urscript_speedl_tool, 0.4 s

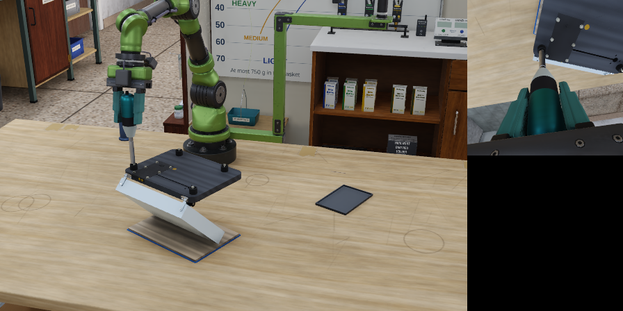R -254 534 1448, -7 96 -26, 96 0 -27, 39. Camera 840, 0 40 92, 100 1 0

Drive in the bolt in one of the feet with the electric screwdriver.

speedl(in_tool([-0.010, 0.002, -0.031, 0.00, 0.00, 0.00]), a=5)
rq_move(175)
